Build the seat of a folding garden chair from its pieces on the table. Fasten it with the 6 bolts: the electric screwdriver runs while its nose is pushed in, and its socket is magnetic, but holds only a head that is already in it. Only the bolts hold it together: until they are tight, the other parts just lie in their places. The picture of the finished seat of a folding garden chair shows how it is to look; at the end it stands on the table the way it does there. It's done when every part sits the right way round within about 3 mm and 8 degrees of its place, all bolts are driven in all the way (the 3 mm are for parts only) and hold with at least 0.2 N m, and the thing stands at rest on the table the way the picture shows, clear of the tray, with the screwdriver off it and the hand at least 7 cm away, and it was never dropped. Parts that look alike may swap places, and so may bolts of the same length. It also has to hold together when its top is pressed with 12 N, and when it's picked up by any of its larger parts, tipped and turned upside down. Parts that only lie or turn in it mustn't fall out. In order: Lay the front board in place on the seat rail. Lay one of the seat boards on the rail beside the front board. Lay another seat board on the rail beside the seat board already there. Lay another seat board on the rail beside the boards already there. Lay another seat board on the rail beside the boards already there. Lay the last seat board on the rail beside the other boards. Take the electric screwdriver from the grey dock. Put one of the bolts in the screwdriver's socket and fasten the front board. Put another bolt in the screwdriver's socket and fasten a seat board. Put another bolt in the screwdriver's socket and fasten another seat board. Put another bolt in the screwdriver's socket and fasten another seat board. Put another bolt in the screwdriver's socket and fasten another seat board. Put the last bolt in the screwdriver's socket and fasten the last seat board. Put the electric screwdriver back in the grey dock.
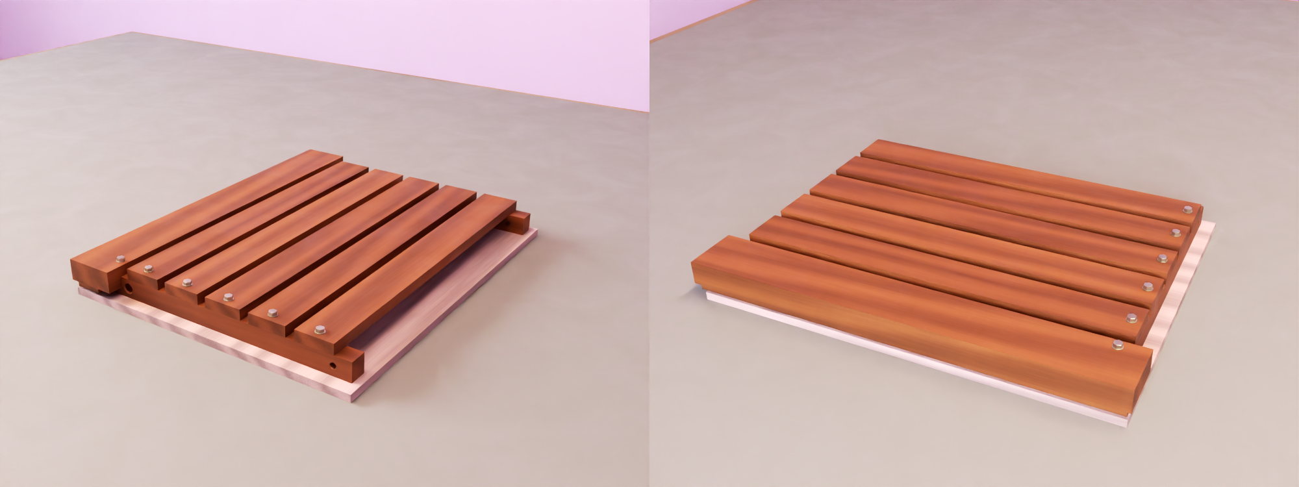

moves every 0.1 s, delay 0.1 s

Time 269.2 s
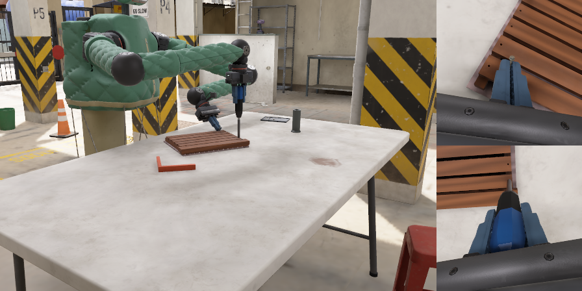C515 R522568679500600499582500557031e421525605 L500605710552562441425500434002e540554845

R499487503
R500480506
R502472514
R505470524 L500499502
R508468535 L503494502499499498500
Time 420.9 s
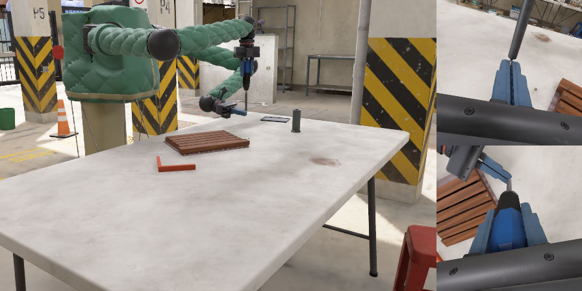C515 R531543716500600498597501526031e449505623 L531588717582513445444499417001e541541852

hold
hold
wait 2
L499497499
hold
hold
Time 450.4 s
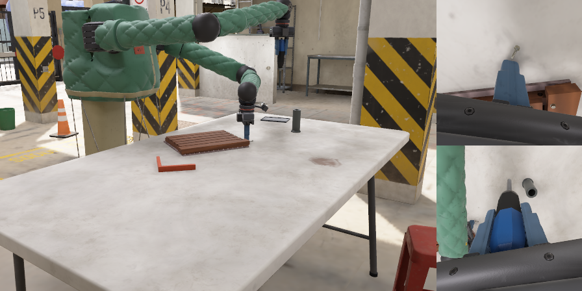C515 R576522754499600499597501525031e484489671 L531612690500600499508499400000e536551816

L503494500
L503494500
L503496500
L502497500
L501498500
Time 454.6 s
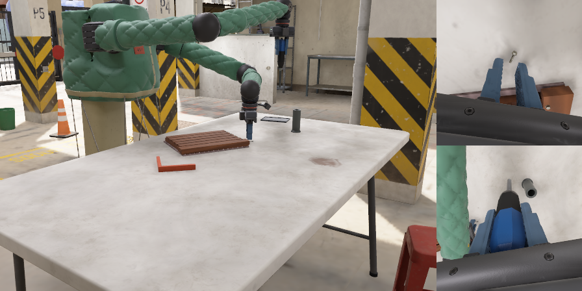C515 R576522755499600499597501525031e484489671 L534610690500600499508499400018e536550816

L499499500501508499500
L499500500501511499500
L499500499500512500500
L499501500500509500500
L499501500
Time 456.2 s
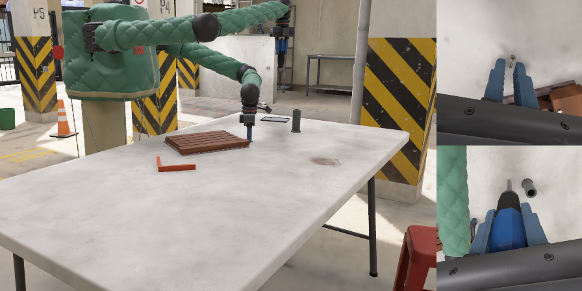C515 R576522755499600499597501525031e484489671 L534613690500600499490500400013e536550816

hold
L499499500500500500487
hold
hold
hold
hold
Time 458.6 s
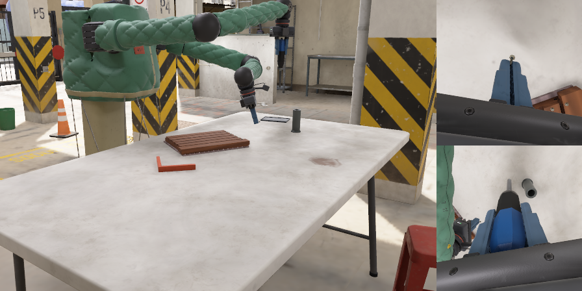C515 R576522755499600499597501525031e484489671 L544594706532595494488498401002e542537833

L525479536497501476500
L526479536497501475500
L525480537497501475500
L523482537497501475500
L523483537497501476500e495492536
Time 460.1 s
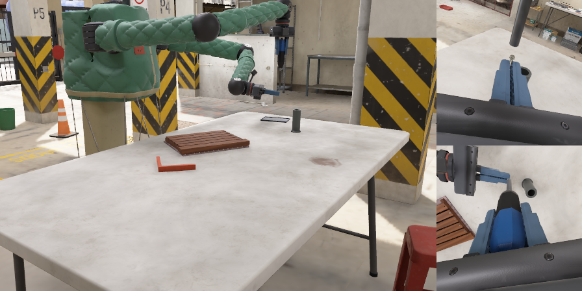C515 R576521755499600499597501525031e484490671 L575569755597514482481500402002e536524883

L499497500
hold
hold
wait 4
L498497500
L499494501
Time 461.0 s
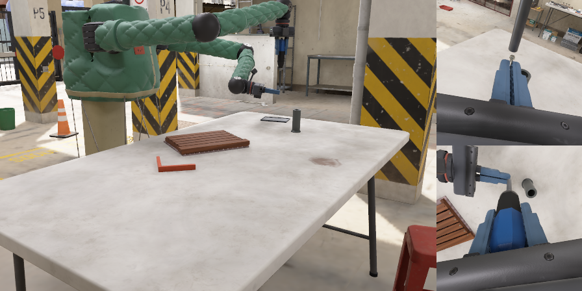C515 R576522755499600499597501525031e484490671 L575568755597514482481500402002e536523884

L499493501
L499493501
L499495500
L500496499
R498498499
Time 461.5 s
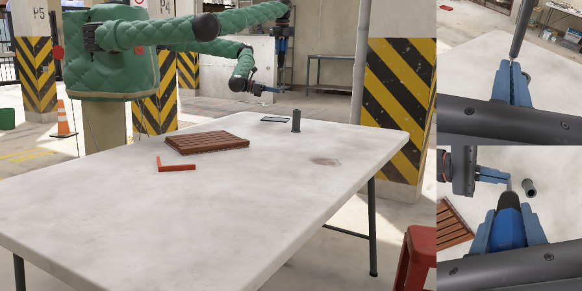C515 R576521755499600499597501525031e484490671 L576566756597514482481500402002e536522885

L499498500
L498498500
L497498500
L497497499
L498498498
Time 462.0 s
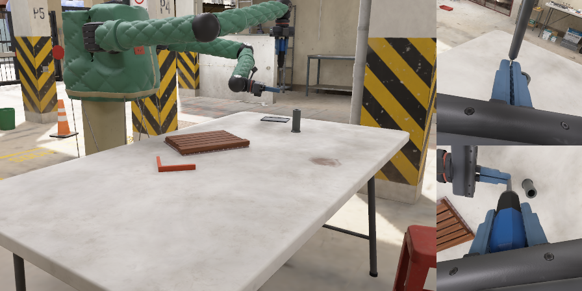C515 R576521755499600499597501525031e484490671 L575566756597514482481500402002e536522885

hold
L499498500
hold
hold
hold
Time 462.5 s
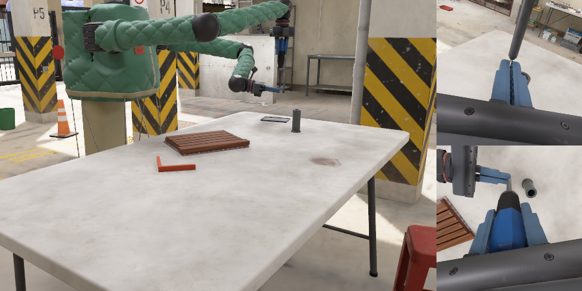C515 R576521755499600499597501525031e484490671 L576566756597514482481500402002e536522885

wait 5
L499497500
hold
hold
hold
L498497499500500499500
hold
hold
hold
hold
R498499500500505500500
R498499500500519500500
R498499500500531500500
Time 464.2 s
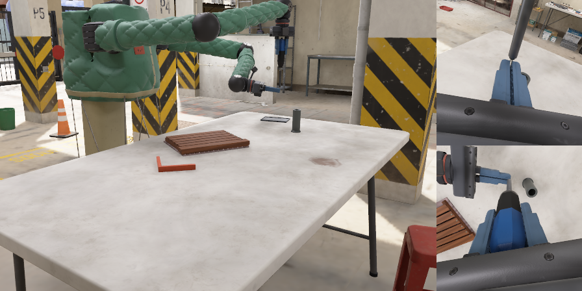C515 R576521755499600499598501520031e484489671 L576566755597514482481500402001e536522885

R498499499500535500500
R498498499500535500500
R499498499500535500500
R499498500500536500500
R498499500500536499500
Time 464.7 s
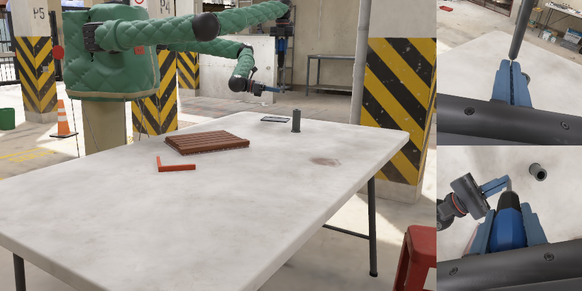C515 R576521755498600500590502457031e484489671 L576566755597514482481500402001e536522885

R498498500500535499500
R498498499500536500500
R498498499500536500500
R498498500500535499500
R498498500500530499500
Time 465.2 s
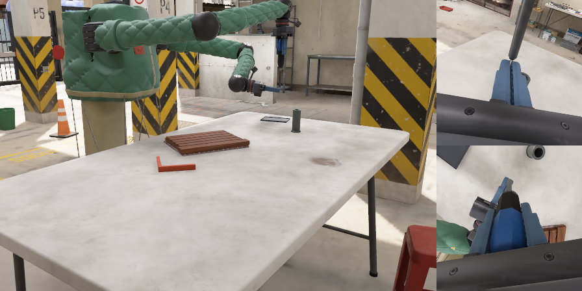C515 R576521755499600501545501411031e484489671 L576566755597513482481500402001e536522885

R498498500500517500500
hold
hold
R498498499
hold
R498498499500498500500
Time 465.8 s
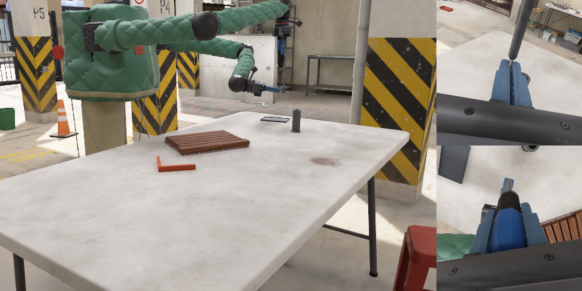C515 R576521755499600501525501403031e484488670 L576566755597513482481500402002e536522885

R498498500500485500500
R498498500500472500500
R498498500500466500500
R499498500500465500500
R499498499500464500500
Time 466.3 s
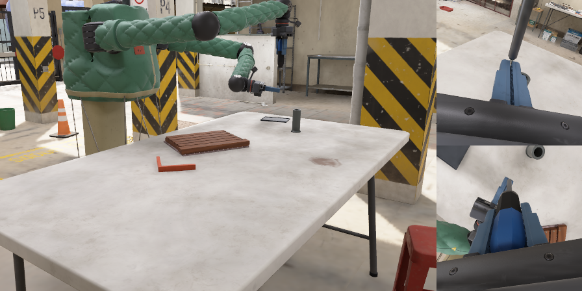C515 R576521755499600500555501417031e484488670 L576566755597513482481500402001e536522885

R498498499500464499500
R498498499500464499500
R498498499500465500500
R498498500500465500500
R498498500500464499500
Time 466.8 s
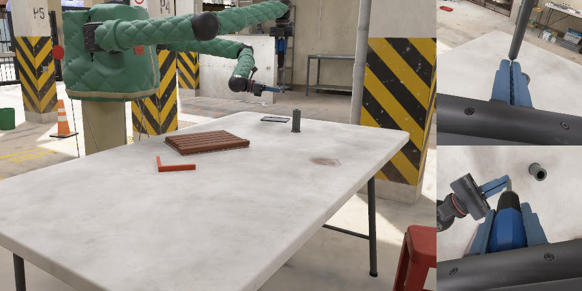C515 R576521755499600500595501468031e484488670 L576566755597513482481500402002e536522885

R498497500500464500500
R499497499500467500500
R499497499500479500500
hold
R498497500499499499500
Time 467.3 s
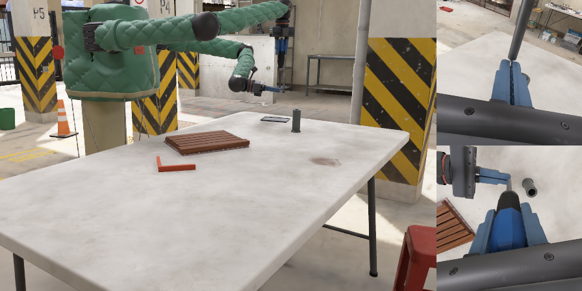C515 R576522754499600499597501525031e484489671 L576566755597513482481500402002e536522885

hold
hold
hold
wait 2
L498497500
hold
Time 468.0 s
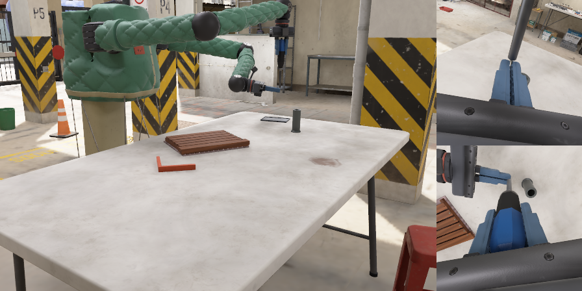C515 R576522755500600499597501525031e484488671 L576566755597513482481500402002e536522885

hold
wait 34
L499499499500500500514
L499499499500500500510
hold
L498498500
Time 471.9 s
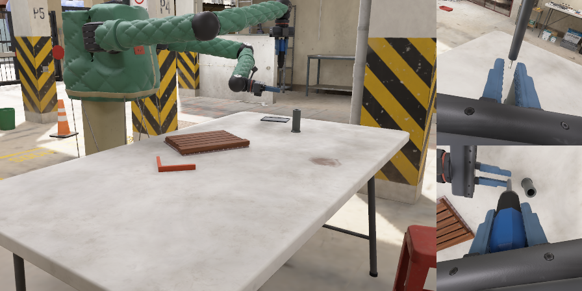C515 R576522755500600498597501525031e484488671 L576566755597514482481500402016e536522885

hold
hold
L498499500
L496500500
L492502500
L488504499
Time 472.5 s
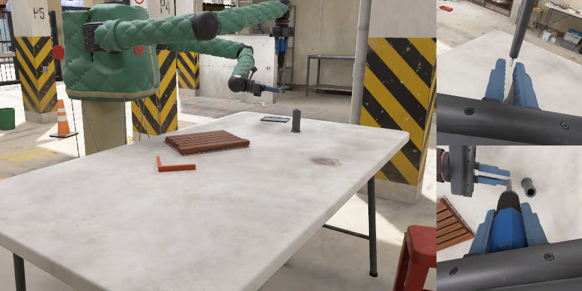C515 R576522755500600498597501525031e484488671 L575566756597513482481500402012e536523885

R497497499 L483506496501501501500e502505492
R495498498 L476506490501502502500
R491500495 L469506483502503503500
R483502491 L464506476502504505500
R475504487501500500500 L462505472503505506500e507506473
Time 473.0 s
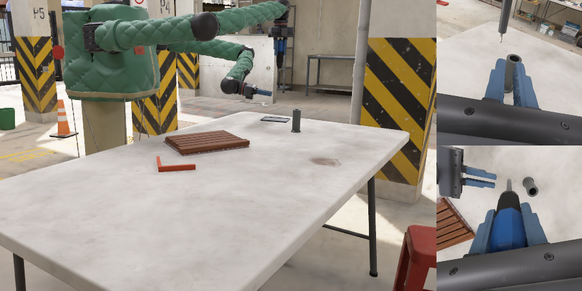C515 R574522753500600498597500525031e483489669 L563570751596518479478502402012e537525880

R466506483e488516474 L460505468503506507500
R462508479 L460505468503506506500
R459511476 L458508468503507507500
R460512475 L458509469503507507500
R459515476500500501500 L458510469503506506500e504511464
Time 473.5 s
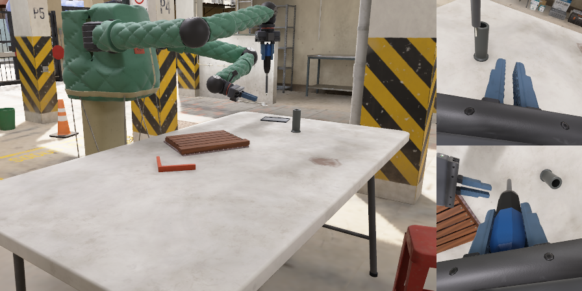C515 R556528743501600499597500525031e474494652 L543574734590531469467503406012e541529865

R460516477 L459511470503506506500
R458517477 L457513470503507507500
R458518477 L458514470502507507500
R459518478 L459514469502507506500
R460519478 L459515468503507506500e498514461
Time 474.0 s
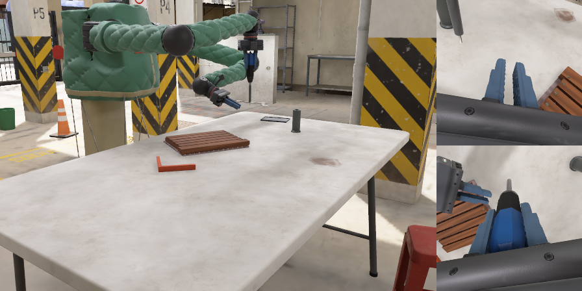C515 R535537730500600499597500525031e460501634 L522581718582542461456503410012e542536846

R459521477 L457517468503507506500
R459522476 L457517468503507506500
R461522477 L459517470502507506500
R464523480 L462519473502506506500
R468523483500500501500 L468523478502505505500
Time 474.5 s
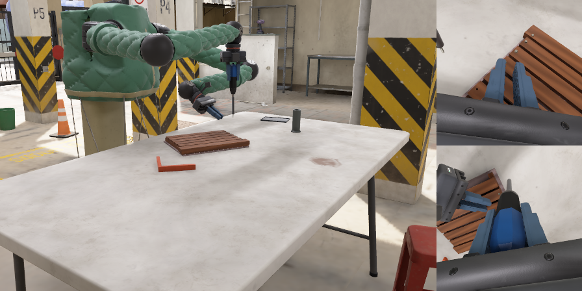C515 R515550718500600499597500525031e444509619 L500591702571553454445502417012e539545825

R475521487 L477524485501504504488
R483518492 L486523492500503503500
R491513497 L494518497
R497508500 L498513500500501500500
R499504501 L499507501
